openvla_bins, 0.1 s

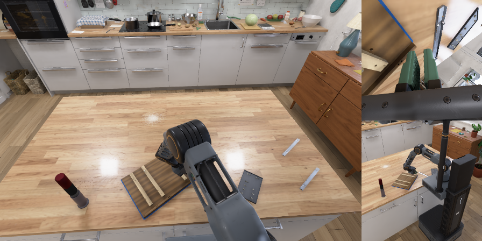R 61 252 868, 70 58 42, 68 -72 -14, 10. Base. Camera 829, 0 -73 -68

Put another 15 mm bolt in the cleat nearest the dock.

144 129 129 106 121 117 28 128 128 128
